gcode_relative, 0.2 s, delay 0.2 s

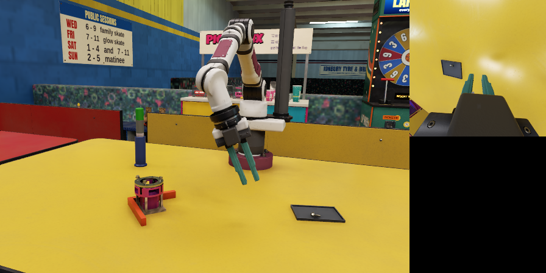R 459 78 104, -13 37 -92, 16 -91 -39, 19. Camera 1145 196 340, -93 -31 -20, -32 95 2

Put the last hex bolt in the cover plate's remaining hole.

G91 G1 X-4.2 Y12.8 Z-4.5 A-1.1 B-2.7 C8.0 S22.9
